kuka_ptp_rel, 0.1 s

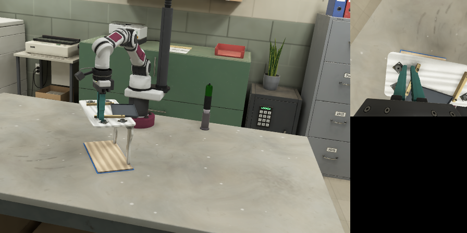R joints 0 51 46 -31 100 -159, 533 3 207, 0 -1 -100, -78 -63 1, 10. Camera 1778 473 669, -94 -15 -32, -19 98 9

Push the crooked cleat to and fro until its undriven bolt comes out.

PTP_REL {A1 -0.04, A2 0.05, A3 -0.81, A4 -0.46, A5 1.02, A6 -0.42}
GRIP(9.8)
